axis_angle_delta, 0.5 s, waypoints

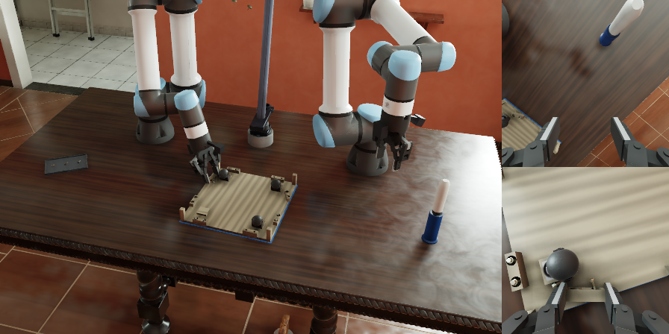R 315 -101 36, 13 32 -94, 93 -37 0, 46. L 469 469 296, -1 0 -100, 77 64 -1, 63. Camera 1724 401 1075, -80 -20 -56, -25 97 1

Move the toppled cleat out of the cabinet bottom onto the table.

right position: -0.5 -1.2 0.1; rotation: -0.83 0.53 -0.18 0.5; gripper: 3.4
left position: 0.0 0.1 0.0; rotation: -0.88 -0.48 0.05 0.5; gripper: 6.3
